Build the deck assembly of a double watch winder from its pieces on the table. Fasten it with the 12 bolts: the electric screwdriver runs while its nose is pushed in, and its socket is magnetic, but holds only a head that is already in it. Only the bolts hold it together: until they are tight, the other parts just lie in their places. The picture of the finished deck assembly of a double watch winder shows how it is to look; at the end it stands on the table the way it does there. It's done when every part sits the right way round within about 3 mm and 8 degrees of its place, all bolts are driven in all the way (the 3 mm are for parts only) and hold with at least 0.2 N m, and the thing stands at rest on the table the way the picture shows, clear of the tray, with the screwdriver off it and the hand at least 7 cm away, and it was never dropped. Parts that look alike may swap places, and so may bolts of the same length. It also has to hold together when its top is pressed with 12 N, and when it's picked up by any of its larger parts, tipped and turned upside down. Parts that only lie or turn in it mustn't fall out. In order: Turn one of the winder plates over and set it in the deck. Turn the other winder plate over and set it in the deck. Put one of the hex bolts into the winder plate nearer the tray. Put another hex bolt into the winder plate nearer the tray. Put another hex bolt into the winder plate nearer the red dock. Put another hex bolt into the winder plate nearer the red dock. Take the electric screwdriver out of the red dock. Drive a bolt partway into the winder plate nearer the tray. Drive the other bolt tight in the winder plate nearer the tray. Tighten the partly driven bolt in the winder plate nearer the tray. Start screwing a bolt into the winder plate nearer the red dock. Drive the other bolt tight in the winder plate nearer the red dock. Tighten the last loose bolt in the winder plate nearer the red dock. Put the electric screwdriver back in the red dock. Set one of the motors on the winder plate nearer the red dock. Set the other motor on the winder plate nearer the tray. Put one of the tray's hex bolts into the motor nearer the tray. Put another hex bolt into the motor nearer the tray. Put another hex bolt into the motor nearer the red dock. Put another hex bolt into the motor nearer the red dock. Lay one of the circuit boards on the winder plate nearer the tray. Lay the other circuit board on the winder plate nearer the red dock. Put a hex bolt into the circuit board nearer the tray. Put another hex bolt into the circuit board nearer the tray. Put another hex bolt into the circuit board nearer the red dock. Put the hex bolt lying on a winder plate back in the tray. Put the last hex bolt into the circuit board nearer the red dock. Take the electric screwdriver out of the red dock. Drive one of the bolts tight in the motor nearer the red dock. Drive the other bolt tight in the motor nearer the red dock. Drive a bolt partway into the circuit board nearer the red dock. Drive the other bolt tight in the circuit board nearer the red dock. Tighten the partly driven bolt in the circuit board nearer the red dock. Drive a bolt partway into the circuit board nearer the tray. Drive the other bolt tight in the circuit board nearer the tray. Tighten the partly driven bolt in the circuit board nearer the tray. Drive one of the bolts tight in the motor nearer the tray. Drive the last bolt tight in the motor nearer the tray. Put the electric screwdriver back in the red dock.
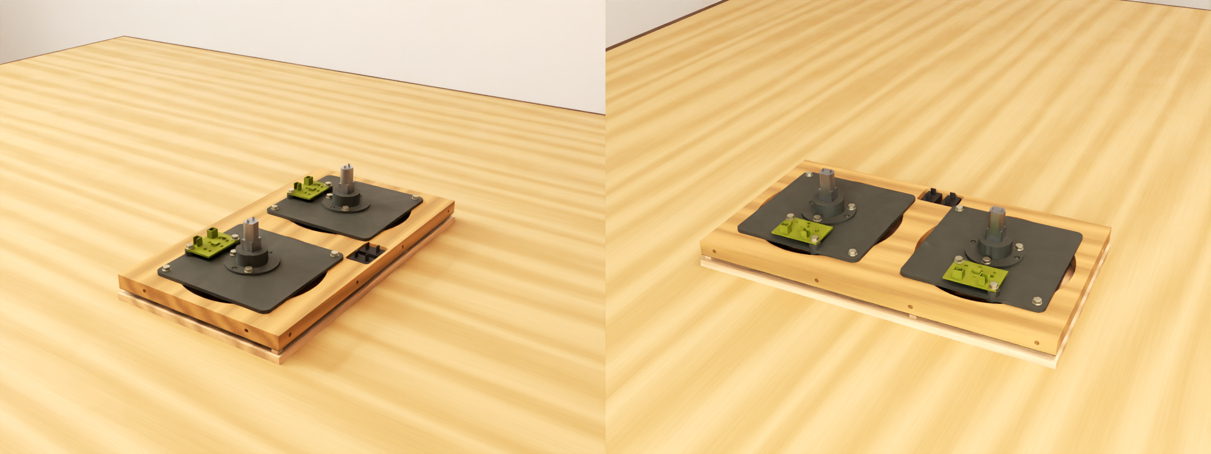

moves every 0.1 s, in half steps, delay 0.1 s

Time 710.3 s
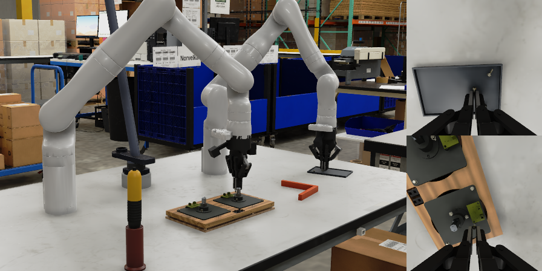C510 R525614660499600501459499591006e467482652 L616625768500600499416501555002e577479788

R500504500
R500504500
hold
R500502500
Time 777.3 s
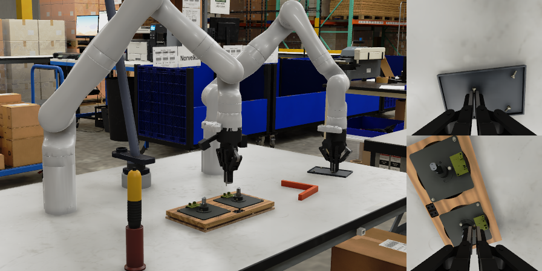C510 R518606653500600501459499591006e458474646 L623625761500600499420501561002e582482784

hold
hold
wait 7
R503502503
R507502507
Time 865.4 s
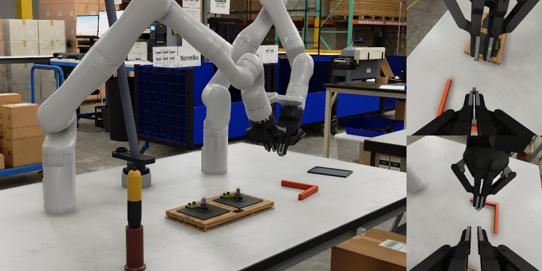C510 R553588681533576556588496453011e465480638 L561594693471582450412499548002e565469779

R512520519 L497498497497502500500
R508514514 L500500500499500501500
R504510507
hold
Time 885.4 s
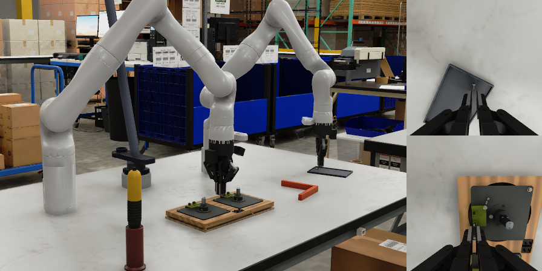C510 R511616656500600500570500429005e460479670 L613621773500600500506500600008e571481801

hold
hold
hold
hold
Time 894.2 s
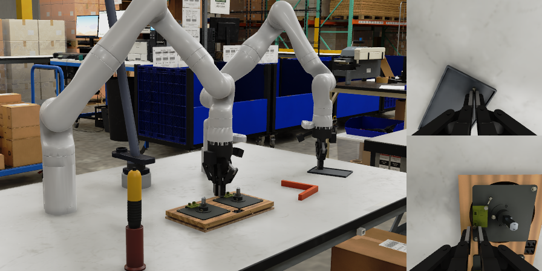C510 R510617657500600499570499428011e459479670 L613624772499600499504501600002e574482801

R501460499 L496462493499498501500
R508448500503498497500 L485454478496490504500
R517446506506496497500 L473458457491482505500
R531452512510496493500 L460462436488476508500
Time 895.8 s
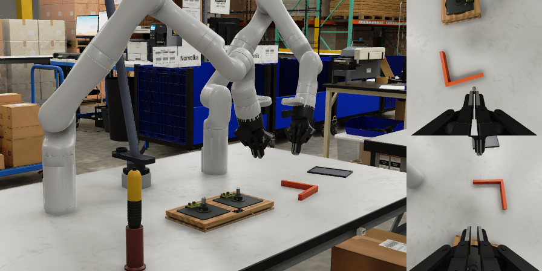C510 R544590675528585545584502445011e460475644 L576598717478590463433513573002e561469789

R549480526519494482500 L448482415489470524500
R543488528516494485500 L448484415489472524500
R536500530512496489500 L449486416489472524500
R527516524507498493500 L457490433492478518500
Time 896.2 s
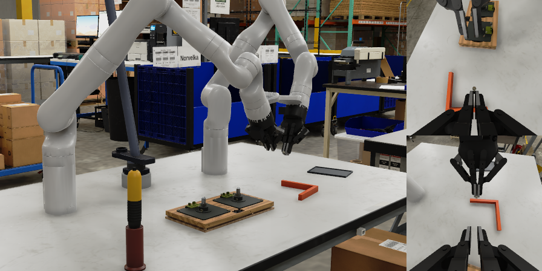C510 R554588681534575556586499449011e464479639 L564594697471583452416503554002e565470784

R518522522 L473496459495486513500
R509520516 L488498481
R505512512 L493500493497498503500
hold
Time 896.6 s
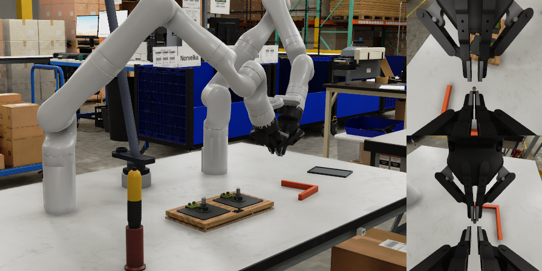C510 R556591684535575557586499449011e467482639 L561594693470581449414500551002e567471783

hold
hold
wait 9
R501502501
hold
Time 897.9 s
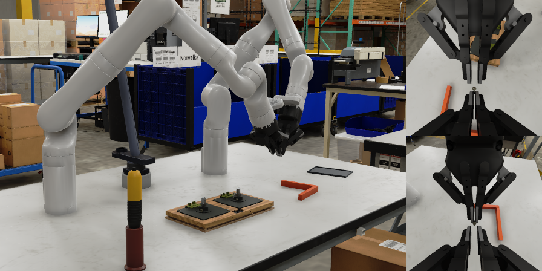C510 R556591684535574557586499449011e467482639 L561594693470581449414500550002e567471784

R503504506
R504504507
R505506509
R504506504
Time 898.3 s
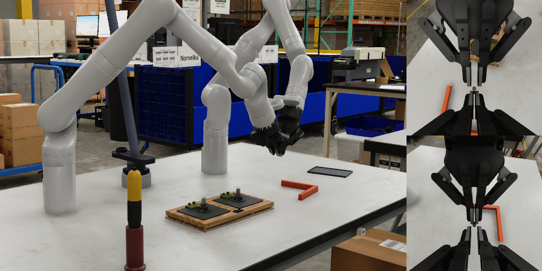C510 R556592686535574557586499449011e468483639 L561594693470581449414500550002e567471784

R501506504
hold
hold
hold
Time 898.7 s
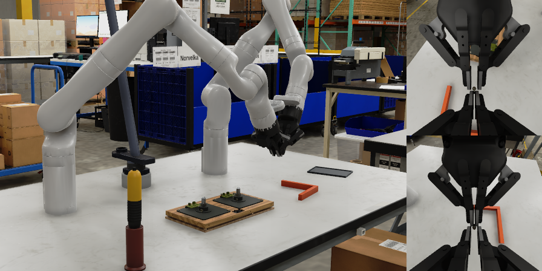C510 R557593686535574557586499449011e469484640 L561594693470581449414500550002e567471784

hold
R500500500500500500489
hold
hold
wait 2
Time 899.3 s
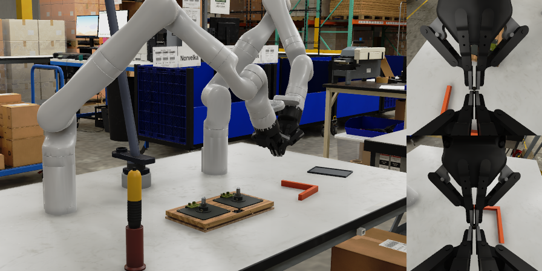C510 R557593686535574557586499449005e469484640 L561594693471581449414500550002e567471784

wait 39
L501500499500500500514
L501500499500500500503
hold
R500498500 L500498503
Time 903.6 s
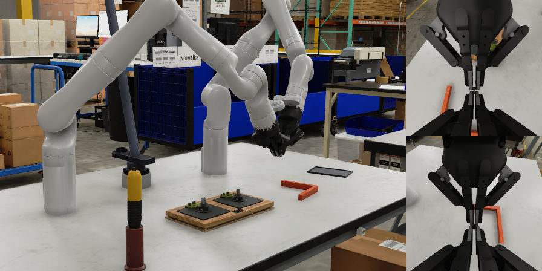C510 R557593686535574557586499449005e469484640 L561594693471581449414500550011e568471783

R499492493 L501496504
R495486486 L504494510
R488480478499496499500 L507492516
R471482469489484491500 L511488520
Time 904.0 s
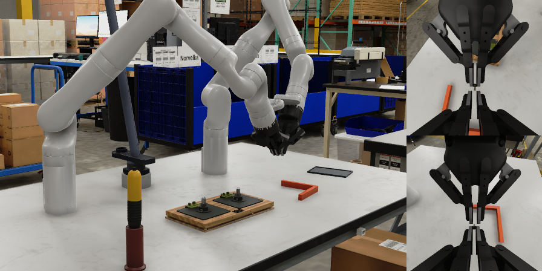C510 R555591684534575557587498450005e467482639 L562593695471581449414500550008e566470785

R456490459478470485500 L515486522
R444502457471458481500e469472499 L512488519
R439510455467450479500 L507492510
R439514455465446478500 L503496506
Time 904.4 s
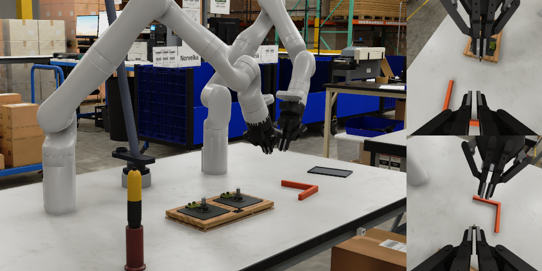C510 R544590675530581551595478479005e460476637 L564590698471581449414501550008e563469788

R438516454464444479500
R438514454464442479500
R435512454465440480500
R434514452465438483500
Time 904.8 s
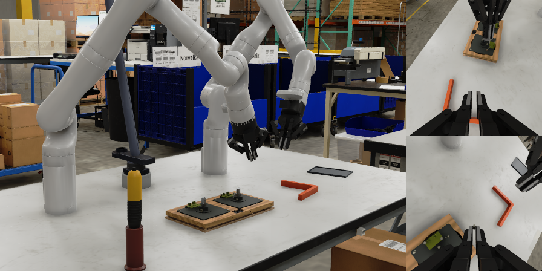C510 R533593666524587542591464522005e453471636 L565590699471581449414500550008e562469788

R435514451468436486500
R435514451469434488500
R435514451469432490500
R432512454471430492500
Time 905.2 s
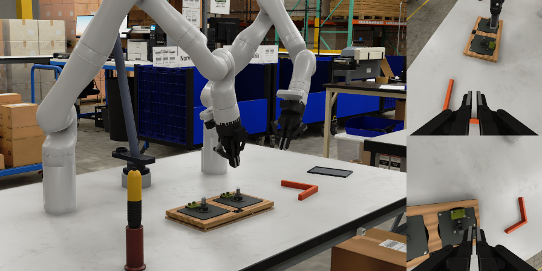C510 R519596655517594531564466569005e447467634 L564590699470581449414500550008e562469788

R431512449470430495500
R433514448472430496500
R434518450475428499500
R434516447476426501500
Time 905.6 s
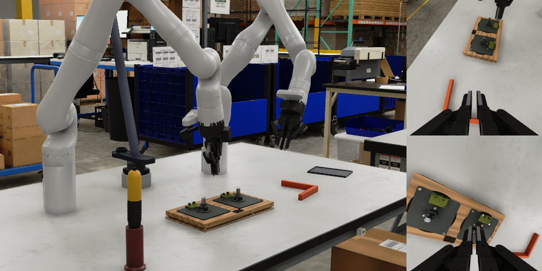C510 R504599644509598517517482597005e441464633 L564590699470581449414500550008e562469788

R431516447477426505500
R438516454480434505500
R454522469486452505500
R472522482490472504500
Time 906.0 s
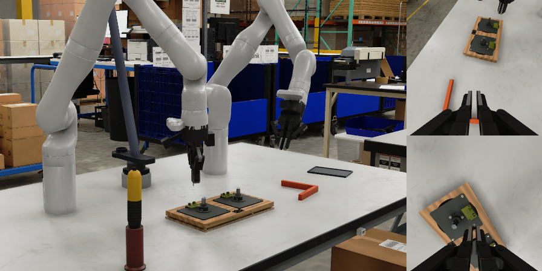C510 R491603634501600504467496594005e438463631 L564590699470581449414500550008e562469788

R486518494494488503500
R496510498
R500506500
R500502500
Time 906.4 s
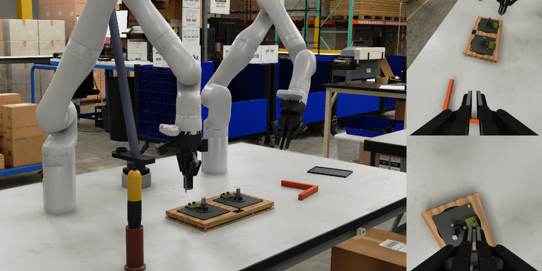C510 R488606633499600501458499591005e440463632 L564590699470581449414500550008e562469788

hold
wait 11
R501500501
R508502503
R518504505
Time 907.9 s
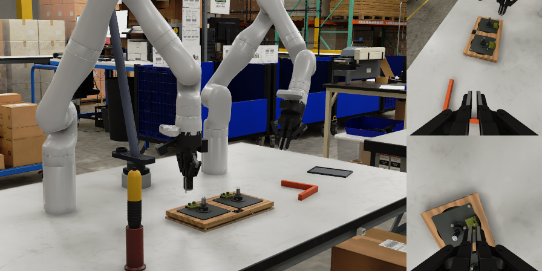C510 R489606633500600501459499591005e440464632 L564590699470581449414500550008e562469788

R532508508
R545514510
R541520511
R529524508
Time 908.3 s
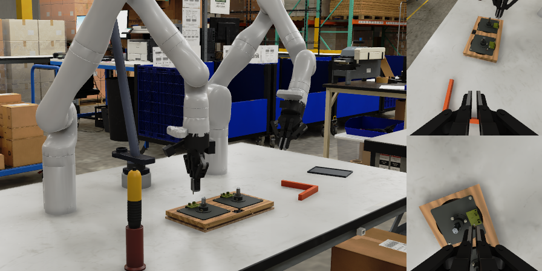C510 R496608635499600501459499591005e447468632 L564590699470581449414500550008e562469788

R515526505
R506524500
R500518500
R499512499
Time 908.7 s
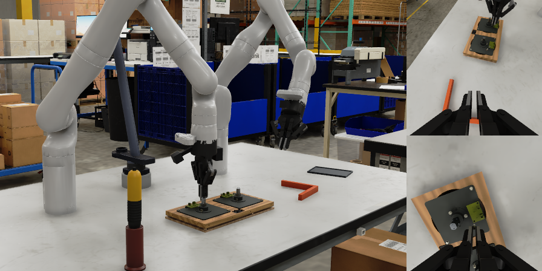C510 R499614635499600501459499591005e452470632 L564590699471581449414500550008e562469788

R500506500
R500504500
hold
R500500500
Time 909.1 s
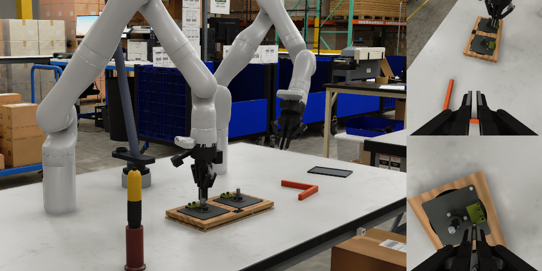C510 R499615635499600501459499591005e452471632 L564590699470581449414500550008e562469788

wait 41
R499502501
R499504501
R500504500
hold
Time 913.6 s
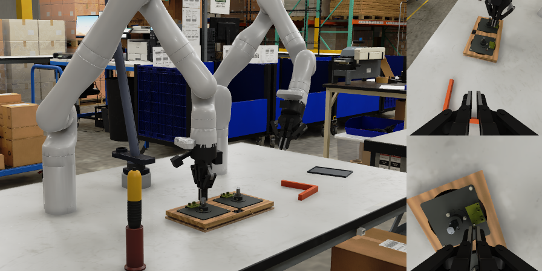C510 R499615635499600501459499591005e453471632 L564590699470581449414500550008e562469788

R500502500
R500504500
hold
hold
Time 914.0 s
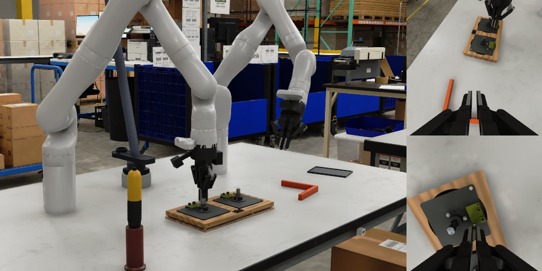C510 R499615635499600501459499591005e453471632 L564590699470581449414500550008e562469788

hold
hold
hold
hold
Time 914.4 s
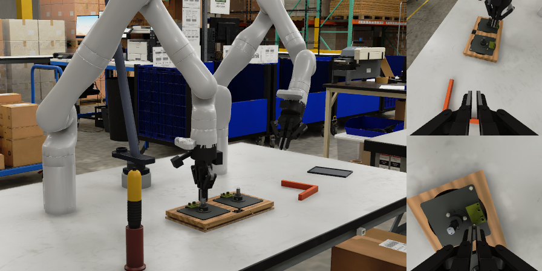C510 R499615635499600501459499591005e453471632 L564590699470581449414500550008e562469788

hold
hold
hold
hold
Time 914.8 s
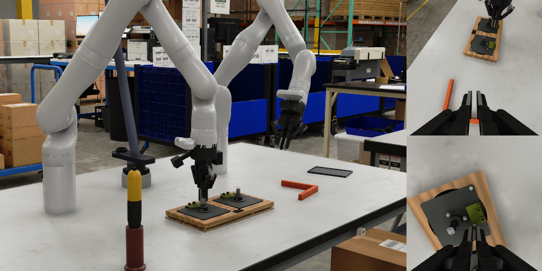C510 R499615635499600501459499591005e453471632 L564590699470581449414500550008e562469788

hold
hold
hold
hold
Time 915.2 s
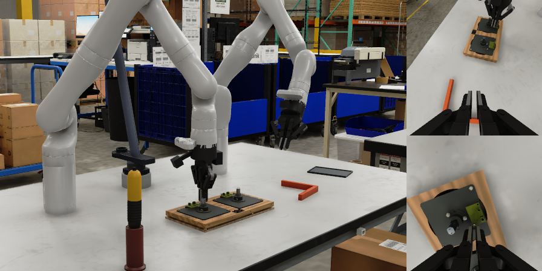C510 R499615635499600501459499591005e453471632 L564590699470581449414500550008e562469788

R500500500
hold
R500496500
hold
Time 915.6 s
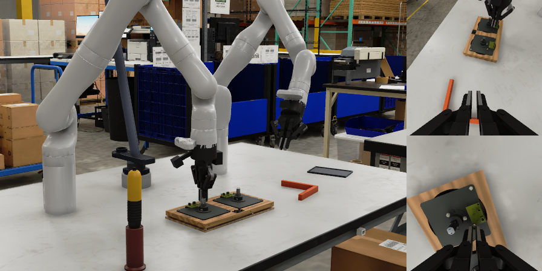C510 R499615635499600501459499591005e453471632 L564590699470581449414500550008e562469788

hold
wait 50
R499500499
hold
R500502500
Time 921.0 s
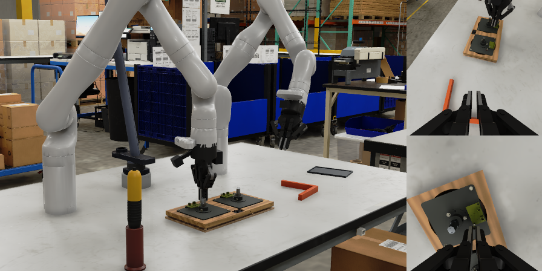C510 R499615635499600501459499591005e452471632 L564590699470581449414500550008e562469788

R500502500
hold
R500502500
R500504500
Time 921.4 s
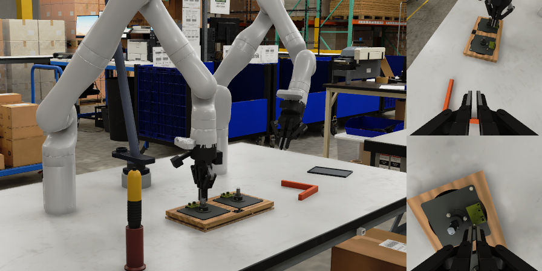C510 R499615635499600501459499591005e453471632 L564590699470581449414500550008e562469788

hold
hold
hold
R500500500
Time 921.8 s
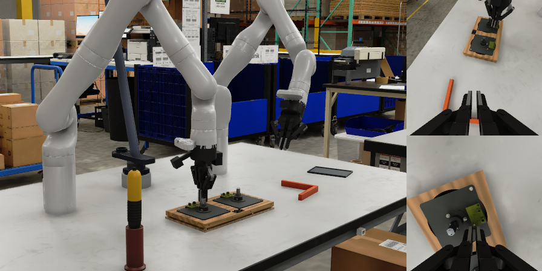C510 R499616635499600501459499591005e453471632 L564590699470581449414500550008e562469788

hold
hold
hold
hold
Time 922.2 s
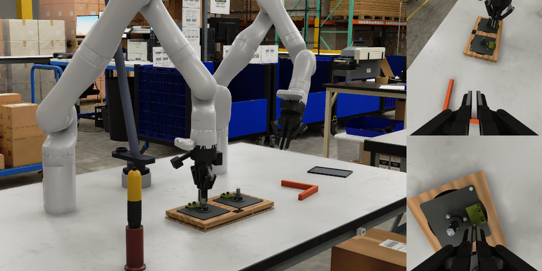C510 R499616635499600501459499591005e453471632 L564590699470581449414500550008e562469788

hold
hold
R499500501
R499502501
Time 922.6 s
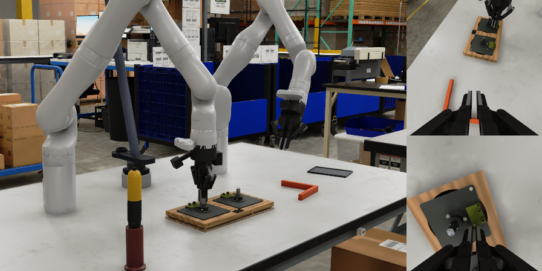C510 R499616635499600501459499591005e453471632 L564590699470581449414500550008e562469788

hold
R500504500
R500504500
R499504499
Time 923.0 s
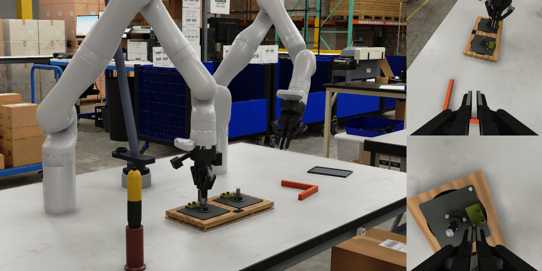C510 R499616635499600501459499591005e453472632 L564590699470581449414500550008e562469788

R499504499
R500504500
hold
hold
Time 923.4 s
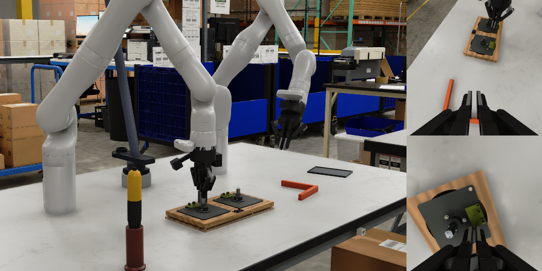C510 R499617635499600501459499591005e454472632 L564590699470581449414500550008e562469788

R499502501
hold
R497502500
hold
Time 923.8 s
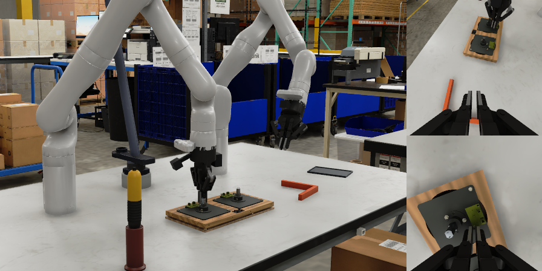C510 R499617635500600501459499591005e453472632 L564590699470581449414500550008e562469788

R499502499
hold
hold
hold
hold
